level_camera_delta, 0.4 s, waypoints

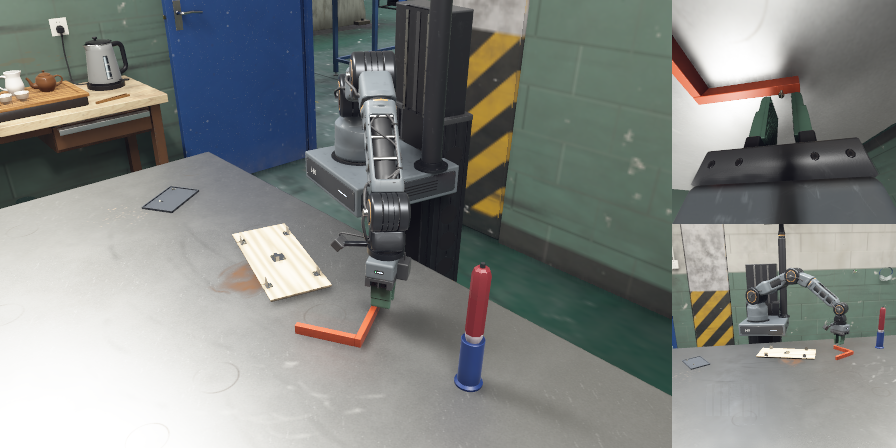R 82 673 964, -3 100 1, 31 0 95, 21. Base. Camera 1477, -1 47 88, 100 2 0

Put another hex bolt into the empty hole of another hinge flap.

R501501500500501497500 B500500500
